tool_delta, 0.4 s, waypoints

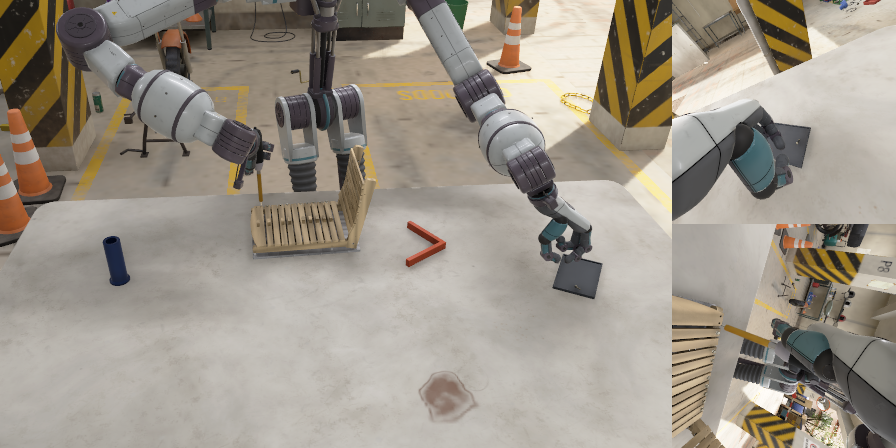R -149 790 1561, 74 43 52, -63 16 76, 0, tips 86 117 97, 31 58 100, 6 49 87. L 527 901 1231, -8 99 -15, -97 -11 -23, 1, tips 24 -43 133, 27 -74 135, 9 -54 93. Base. Camera 966, 0 54 84, 100 0 0

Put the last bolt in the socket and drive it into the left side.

R500500500500500499500t497501501i500500497m501502494 L512459529506499488500t500500500i500500500m500500500 B500499500
